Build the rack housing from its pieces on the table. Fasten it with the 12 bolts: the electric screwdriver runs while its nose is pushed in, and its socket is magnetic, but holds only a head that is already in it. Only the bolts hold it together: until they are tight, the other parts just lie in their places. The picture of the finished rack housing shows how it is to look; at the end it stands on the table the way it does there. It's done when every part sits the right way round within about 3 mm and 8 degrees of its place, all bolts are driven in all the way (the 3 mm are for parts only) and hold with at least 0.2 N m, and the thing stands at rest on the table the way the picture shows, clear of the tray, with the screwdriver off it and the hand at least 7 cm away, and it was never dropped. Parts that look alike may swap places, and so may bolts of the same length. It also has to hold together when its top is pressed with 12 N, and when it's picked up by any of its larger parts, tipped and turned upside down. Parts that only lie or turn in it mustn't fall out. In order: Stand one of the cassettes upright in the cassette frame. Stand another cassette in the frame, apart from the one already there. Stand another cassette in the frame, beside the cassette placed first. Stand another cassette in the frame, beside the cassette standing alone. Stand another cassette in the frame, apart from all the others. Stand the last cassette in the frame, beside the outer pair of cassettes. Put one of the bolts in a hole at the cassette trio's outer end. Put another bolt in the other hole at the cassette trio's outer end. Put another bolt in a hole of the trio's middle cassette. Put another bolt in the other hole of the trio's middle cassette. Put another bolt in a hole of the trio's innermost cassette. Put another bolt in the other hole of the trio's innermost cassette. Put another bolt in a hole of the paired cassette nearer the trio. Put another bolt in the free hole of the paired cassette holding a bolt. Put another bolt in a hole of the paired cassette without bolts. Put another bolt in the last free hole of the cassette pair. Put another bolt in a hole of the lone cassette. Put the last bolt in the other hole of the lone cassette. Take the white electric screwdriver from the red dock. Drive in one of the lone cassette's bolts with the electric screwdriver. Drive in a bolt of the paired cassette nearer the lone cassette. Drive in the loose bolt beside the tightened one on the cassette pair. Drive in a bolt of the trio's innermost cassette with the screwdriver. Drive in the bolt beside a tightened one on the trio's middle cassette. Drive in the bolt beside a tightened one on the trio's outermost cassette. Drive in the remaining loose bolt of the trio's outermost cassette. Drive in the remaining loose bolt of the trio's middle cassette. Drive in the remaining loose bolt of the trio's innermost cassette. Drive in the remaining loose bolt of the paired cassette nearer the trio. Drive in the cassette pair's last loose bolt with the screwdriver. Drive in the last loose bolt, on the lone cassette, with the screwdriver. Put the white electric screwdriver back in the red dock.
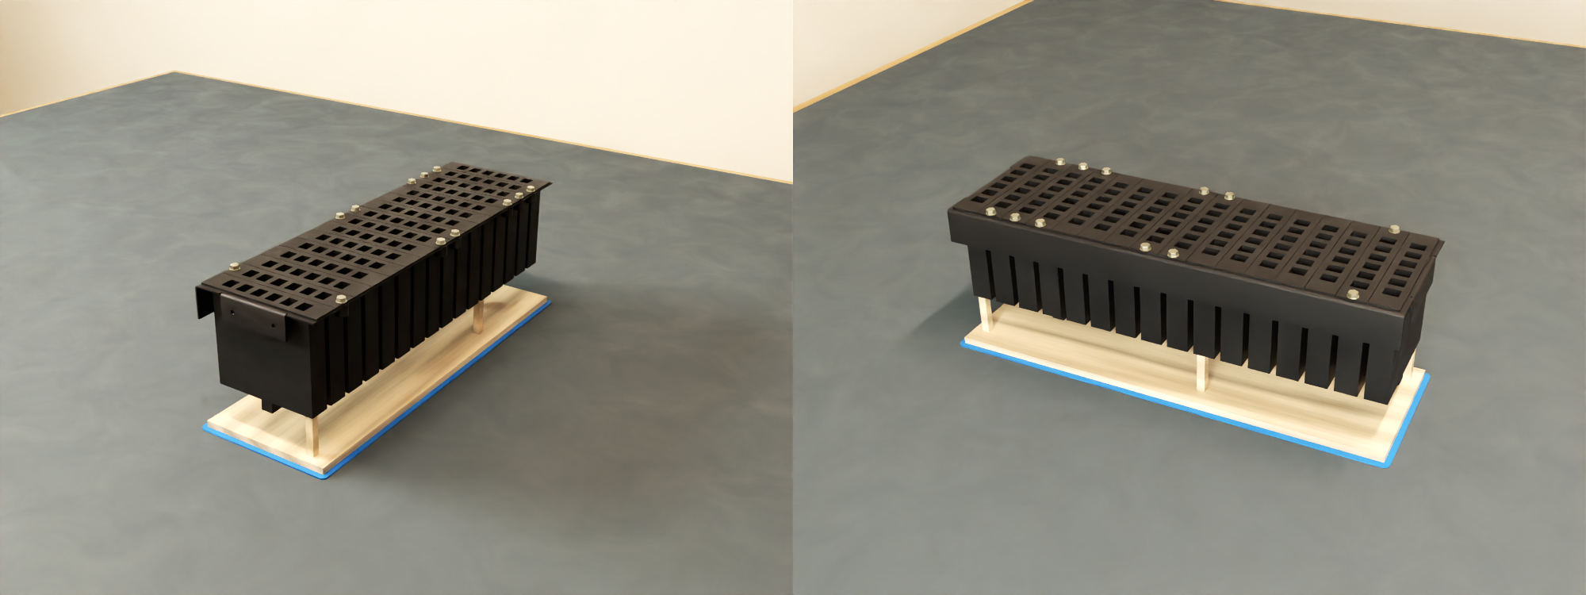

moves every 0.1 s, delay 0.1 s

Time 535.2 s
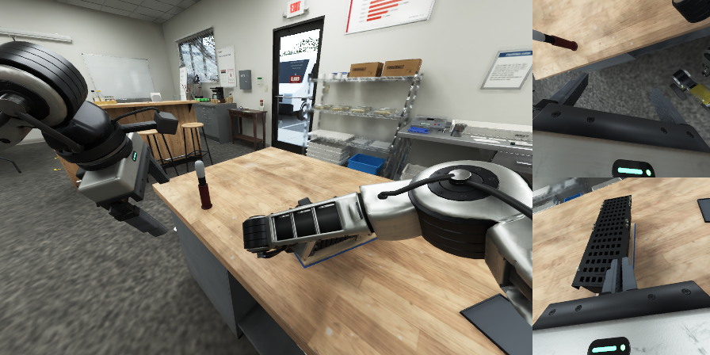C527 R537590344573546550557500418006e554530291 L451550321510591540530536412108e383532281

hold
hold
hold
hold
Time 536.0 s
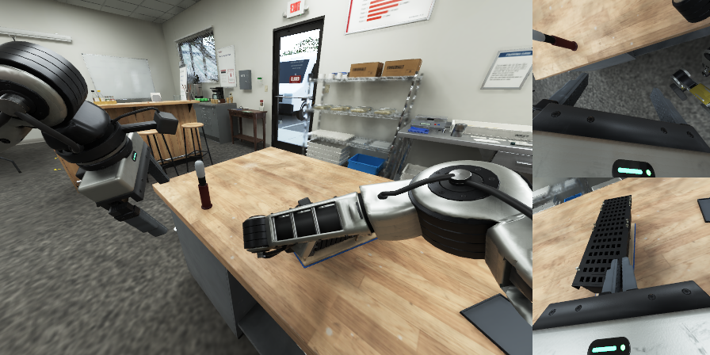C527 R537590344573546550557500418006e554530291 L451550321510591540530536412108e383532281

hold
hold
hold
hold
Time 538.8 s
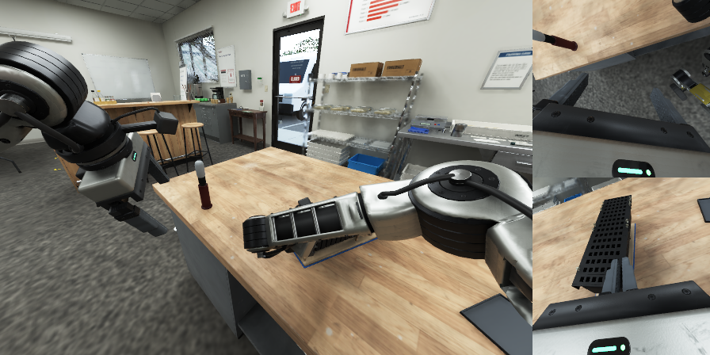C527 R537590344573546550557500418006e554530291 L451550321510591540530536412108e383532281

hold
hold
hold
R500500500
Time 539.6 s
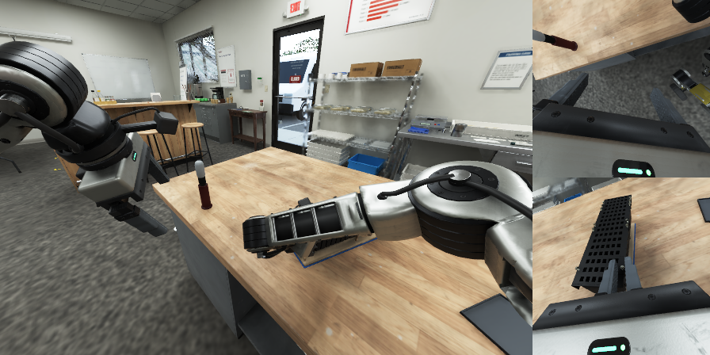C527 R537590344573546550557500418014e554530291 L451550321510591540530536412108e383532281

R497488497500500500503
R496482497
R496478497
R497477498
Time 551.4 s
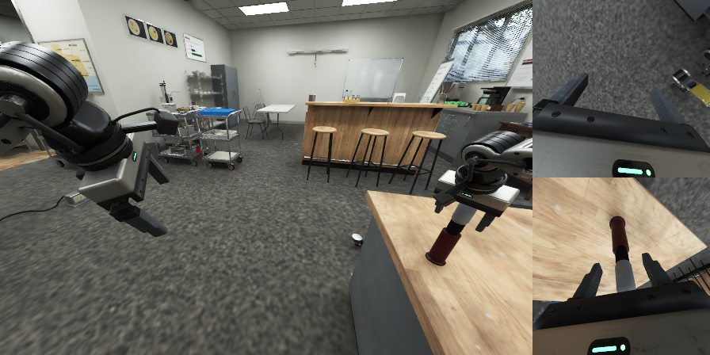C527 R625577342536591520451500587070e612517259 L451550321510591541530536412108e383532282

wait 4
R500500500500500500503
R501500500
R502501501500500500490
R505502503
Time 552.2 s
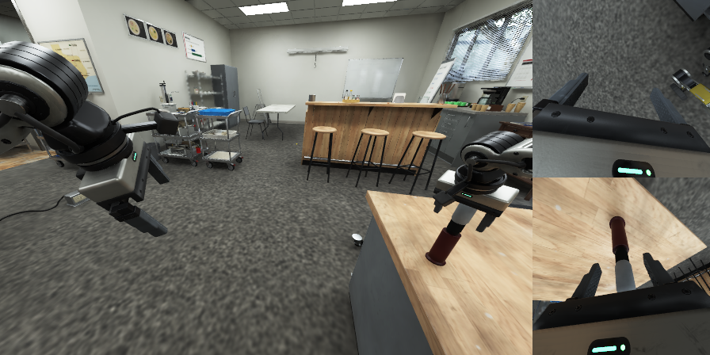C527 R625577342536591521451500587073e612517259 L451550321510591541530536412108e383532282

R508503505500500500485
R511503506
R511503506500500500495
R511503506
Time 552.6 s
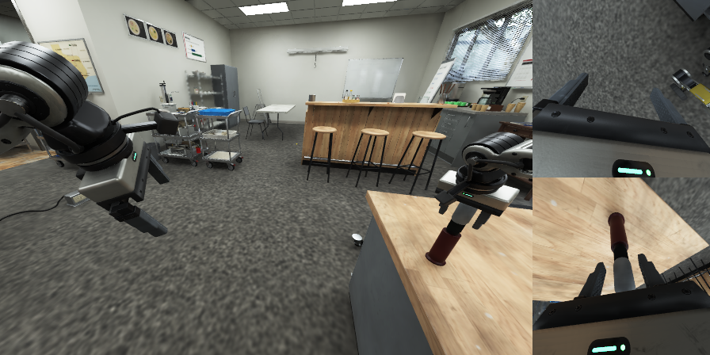C527 R628578344536591520451500587056e611518261 L451550321510591541530536412108e383532282

R510503506
R508503505
R506502504500500499496
R505501502
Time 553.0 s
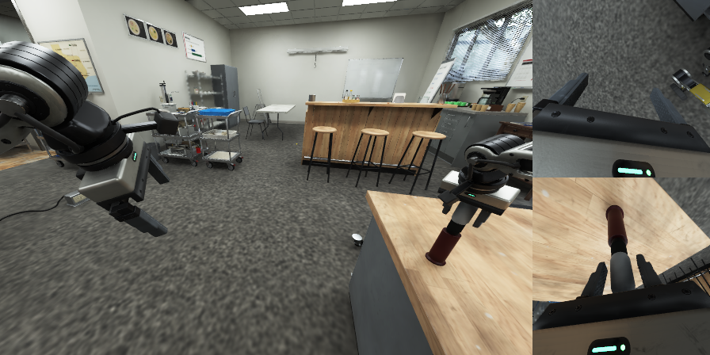C527 R632580347536591520451500587051e610520263 L451550321510591541530536412108e383532282

R503501501500500500500
R502500501
hold
hold
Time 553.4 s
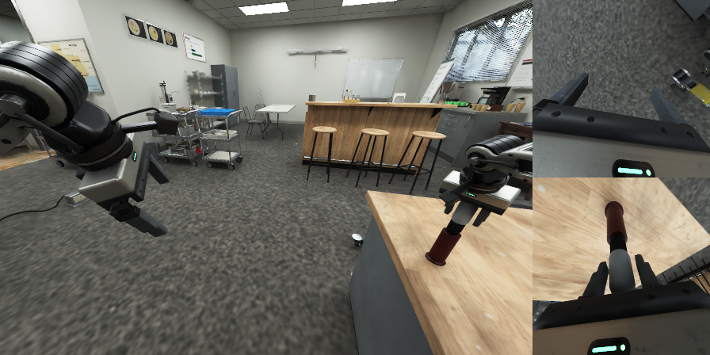C527 R634580347536591520451500587047e610521264 L451550321510591541530536412108e383532282

R500500500500500500460
R500500500500500500460
R500500500500500500460
R499500500500500500490
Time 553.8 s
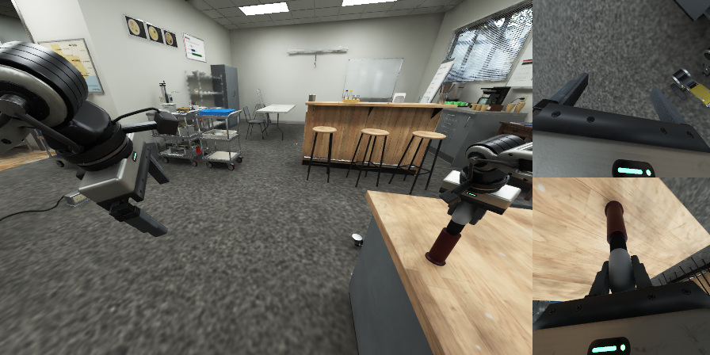C527 R634580347536591520451500587034e610521264 L451550321510591541530536412108e383532282

R499500500500500500490
R499500500500500500490
hold
hold
hold
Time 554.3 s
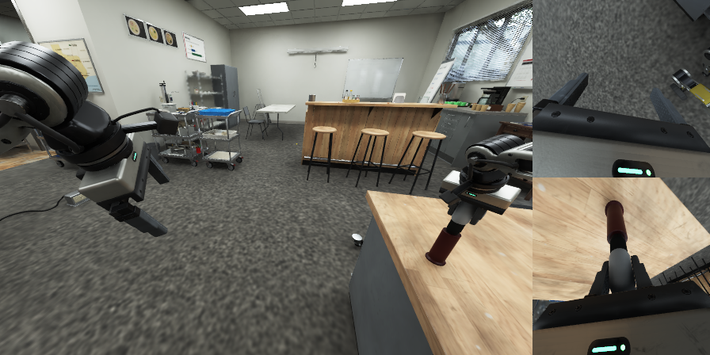C527 R634580347537591520451500587034e610521264 L451550321510591541530536412108e383532282

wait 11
R500498500
R500494500
R500489500
R500483500
R500478500
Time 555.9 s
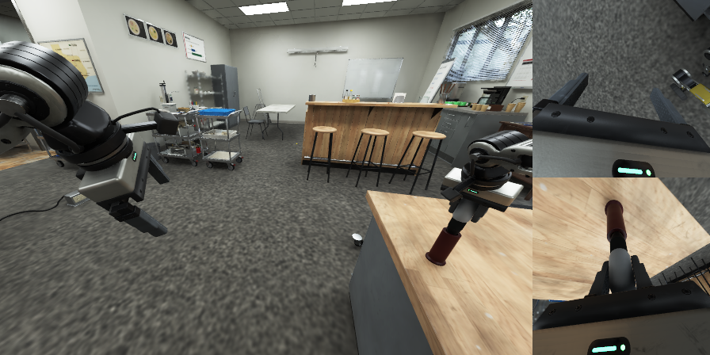C527 R634577347536591520451500587034e610520264 L451550321510591541530536412108e383532282

R500473499
R500470499
R500466500
R500464500
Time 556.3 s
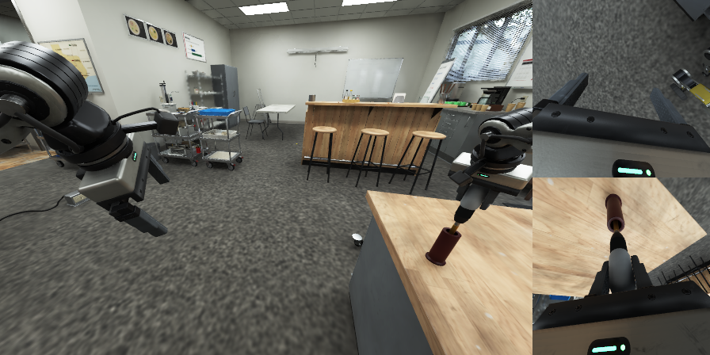C527 R634566347536591520451500587034e609516263 L451550321510591541530536412108e383532282

R499462500
R498463499
R499468500
R500474500
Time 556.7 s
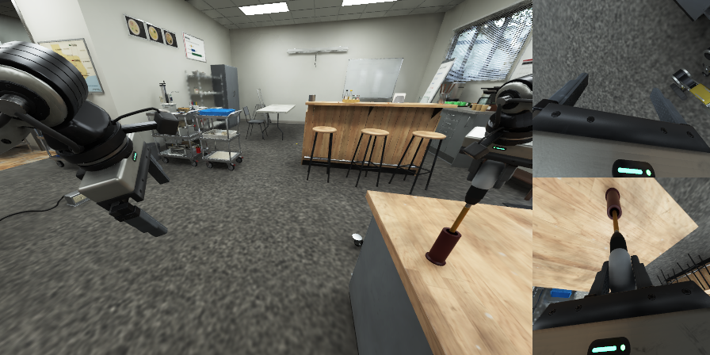C527 R633550347536591520451500587034e606511264 L451550321510591541530536412108e383532282

R500482500
R500488500
R500493501
hold
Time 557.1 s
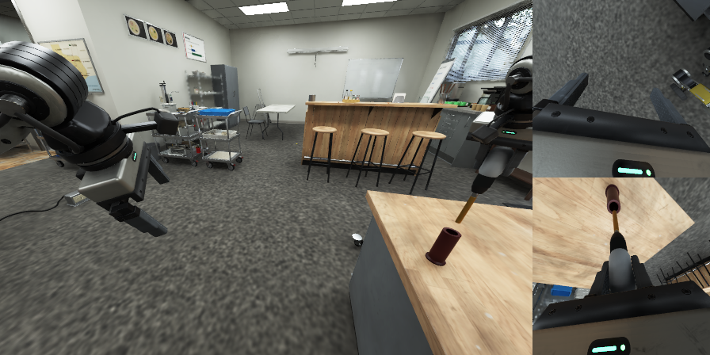C527 R634544347536591520451500587034e603508266 L451550321510591541530536412108e383532282

hold
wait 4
B500500498
R503499496500501500500 L502500501500501500500 B500500492
R509499490500502500500 L507500503500502500500 B500500481
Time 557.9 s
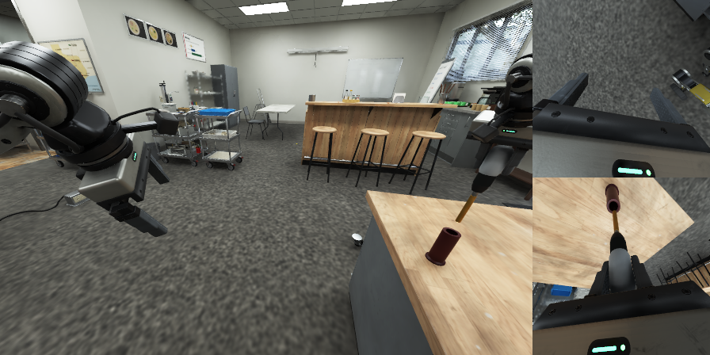C527 R634544347536591520451500587034e602508266 L451550321510591541530536412108e383532282

R516499483500503500500 L513500505500503500500 B500500469
R520500477500504500500e515496480 L517500506500504500500 B500500458
R521500475500505500500 L518500507500505500500 B500500449
R519498476500505501500 L517499506500505500500 B500500440
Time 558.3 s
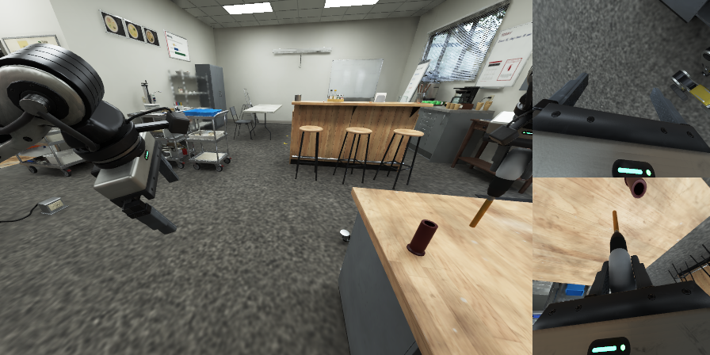C527 R639544341537591519454500589034e607507260 L456550323512591540527536411108e386532286

R517499478500505501500 L516499505500505500500 B500500433
R515499479500504500500 L515500505501504500500 B500500427
R513499482500503500500 L512500504501503500500 B500500423
R510499486500502500500 L509500502500502500500 B500500420
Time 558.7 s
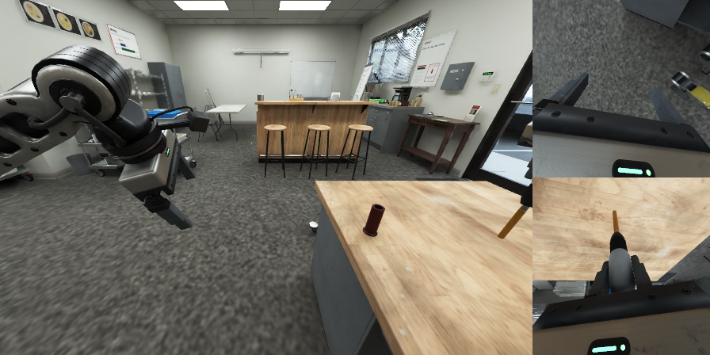C527 R647544332538591516461500592034e612507252 L463550326514591539520536409108e390531292

R506499490500502500500 L506500502500502500500 B500500420
R503498495 L504500501 B500500421
R500498499 B500500423
R498499503 L497500499500499500500 B500500427
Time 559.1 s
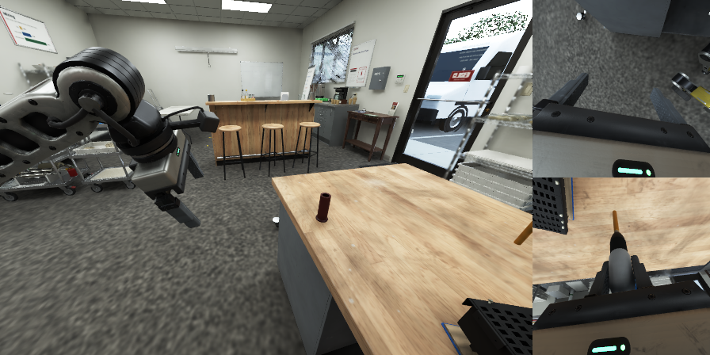C527 R650543327538591516463500593034e615508249 L466550326515591539518536408108e392531295

R494499507500499500500 L494500498 B500500433
R491499511500498499500 L491499497500498499500 B500500441
R488499515500497499500 L489500496500497499500 B500500449
R485499519500496500500 L487500496500496500500 B500500459
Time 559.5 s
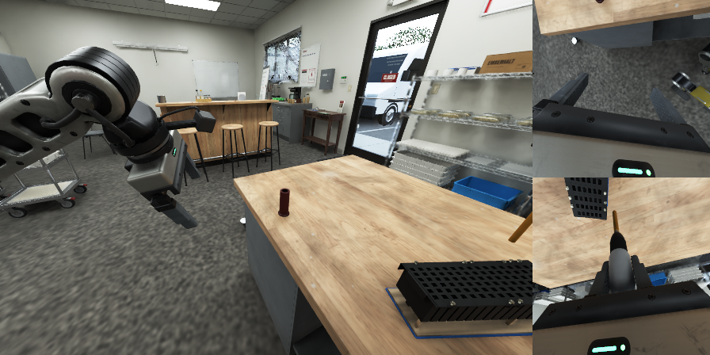C527 R648543330538591516462500592034e613507251 L464550326515591539519536409108e391531293

R483499521500496500500 L485500495500496500500 B500500469
R480499523500495500500 L482500494500495500500 B500500481
R478499525500495500500 L481500493500495500500 B500500492
R478498525500495500500 L482500493500495500500
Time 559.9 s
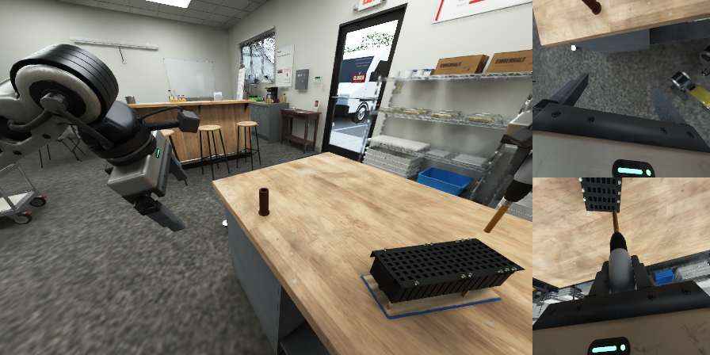C527 R641544338537591518456500590034e609507258 L457550324512591540525536410108e387532288

R482499520500496500500 L485500494500496500500
R489499511 L491500495
R496499504 L496500497
R498499502500499500500 L498500499
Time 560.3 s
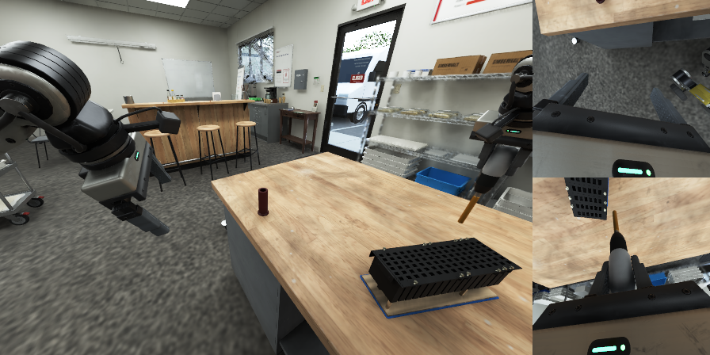C527 R634544347536591520451500587034e603508265 L452550321510591540530536412108e383532282

L499500500500499500500
hold
hold
hold
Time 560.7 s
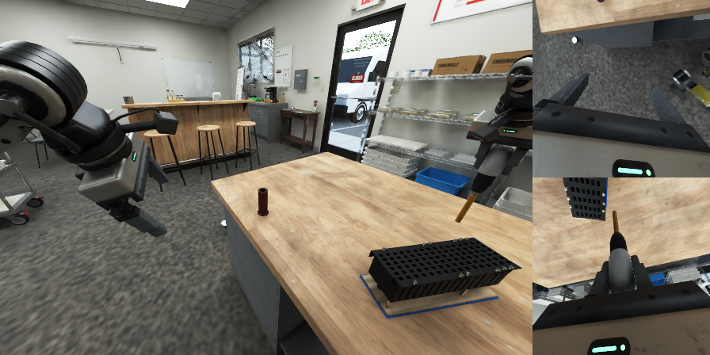C527 R633544347536591520450500587034e602508266 L451550321510591541531536412108e383532282

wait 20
R499499500
R496499497
R491499494500499501500
R484499489500497501500
R477500485500496501500
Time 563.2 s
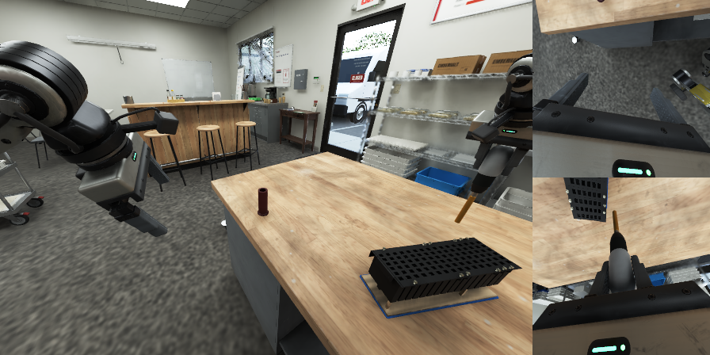C527 R632543346536591521450500587034e604507264 L451550321510591541531536412108e383532282

R470500480500496501500
R465500476500495502500
R461501473500495502500
R459501472500495502500
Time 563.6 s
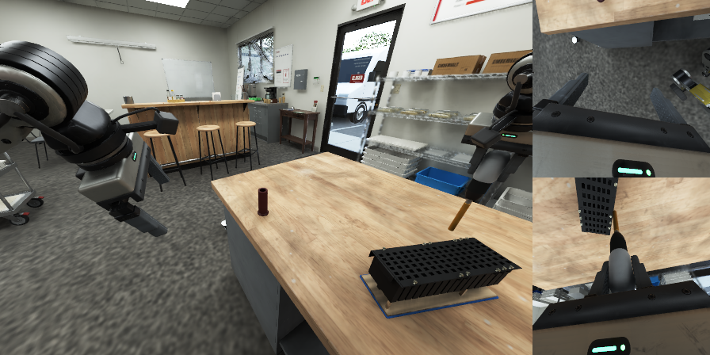C527 R620544338533591523445499583034e610505254 L451550321510591541531536412108e383532282

R458501472499494501500
R459500472499494500500
R459501472499494500500e503493486
R460502471499495500500
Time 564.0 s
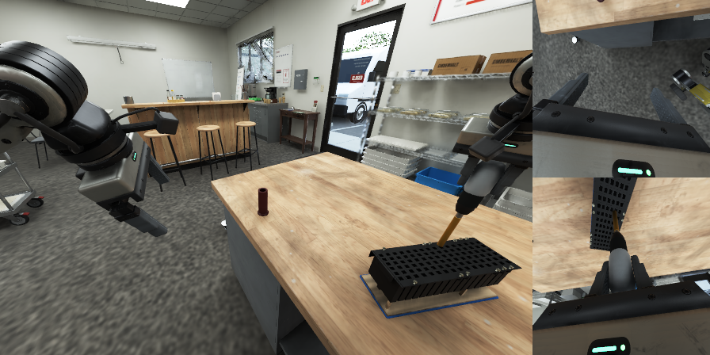C527 R603544326530592526438499578034e614504246 L451550321510591541531536412108e383532282

R462502473500495499500
R465502475500495498500
R471504480500496499500
R477504486500497499500
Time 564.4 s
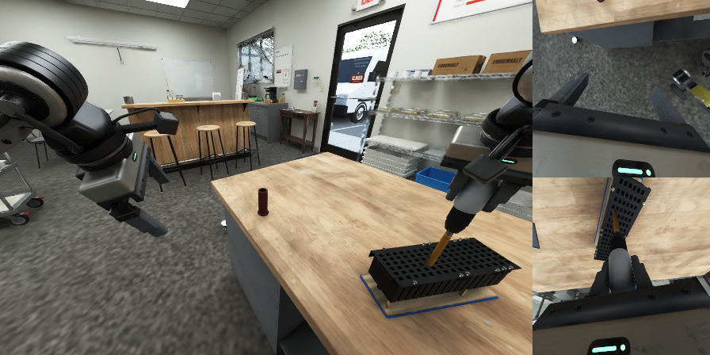C527 R587546315530591528432500573034e615501242 L451550321510591541531536412108e383532282

R484505492
R490505495499499499500
R496504498
R499502499
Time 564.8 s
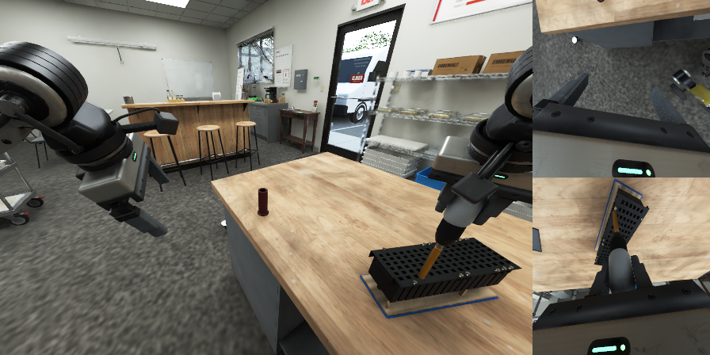C527 R580548310531591529430501571034e614500243 L451550321510591541531536412108e383532282

hold
hold
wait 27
R502500503499500502500
R505501507497500504500
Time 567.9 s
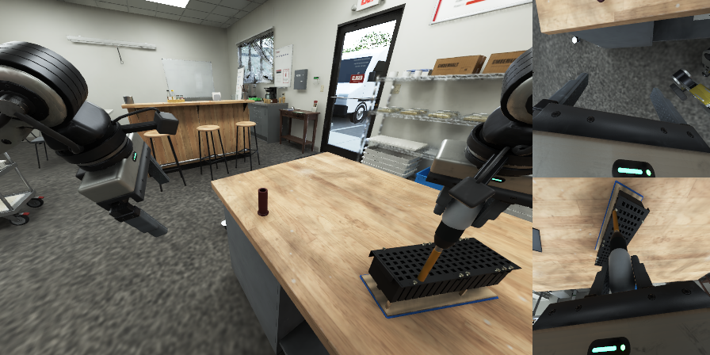C527 R580549310531591529430501571034e614501243 L451550321510591541531536412108e383532282

R510502511494500507500
R512502514492500508500
R511502513493500507500
R508501510495500506500e498501505
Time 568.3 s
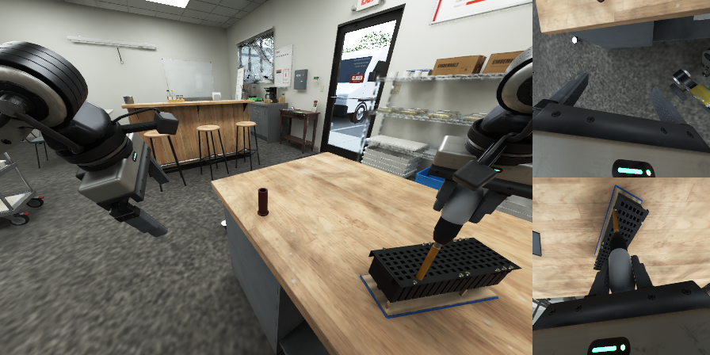C527 R583550314522595521430501571034e614503245 L451550321510591541531536412108e383532282

R505502505
R502503502499500501500
R499504500
R498504499
